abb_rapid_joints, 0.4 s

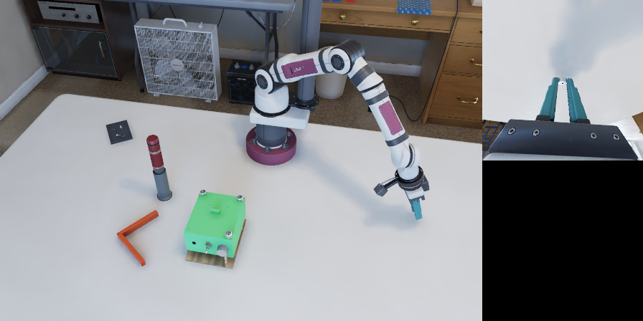R joints -56 51 87 21 39 -87, 224 461 799, -13 32 -94, -95 -32 3, 17. Camera 1150 214 1787, -71 -20 -68, -24 97 -3
MoveAbsJ [-56.3,50.9,87.4,21.2,39.2,-87.0], vmax, fine, tool0;
g_MoveTo 16.9;

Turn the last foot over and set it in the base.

MoveAbsJ [-56.2,51.4,81.0,-10.4,55.6,-67.7], vmax, fine, tool0;
g_MoveTo 10.2;
